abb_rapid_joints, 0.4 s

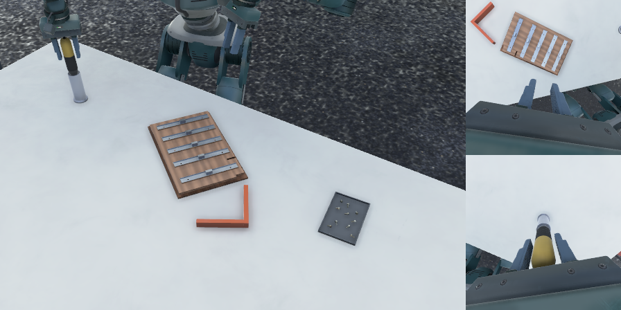R joints 89 63 -82 115 -87 97 22, 404 -275 933, -1 0 -100, 50 -87 0, 45. L joints 96 70 -67 123 -77 95 16, 385 250 1044, 24 -20 -95, -64 -77 0, 30. Torso joints 326. Base. Camera 1463 584 1692, -70 -21 -68, -29 96 1
T_ROB_R: MoveAbsJ [89.4,63.3,-81.6,115.2,-86.9,97.3,22.0], vmax, fine, tool0;
T_ROB_R: g_MoveTo 44.6;
T_ROB_L: MoveAbsJ [96.0,70.2,-67.2,123.5,-76.8,94.8,16.1], vmax, fine, tool0;
T_ROB_L: g_MoveTo 30.2;
Set_torso [326.3];
Set_base [0.0,0.0,0.0];

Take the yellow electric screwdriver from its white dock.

T_ROB_R: MoveAbsJ [88.7,63.5,-81.9,115.4,-87.6,96.6,22.0], vmax, fine, tool0;
